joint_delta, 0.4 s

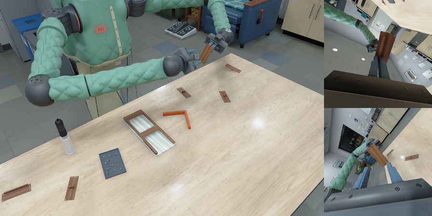R joints 84 31 -86 104 -31 36 -23, 693 170 1115, -26 94 -24, 73 2 -68, 50. L joints 69 79 -79 119 6 36 93, 666 279 1106, 26 -96 6, 92 23 -33, 5. Torso joints 654. Base. Camera 1422 -590 1693, -61 46 -65, 62 78 -2

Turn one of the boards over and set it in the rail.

L479444517489644493588495 B500500500
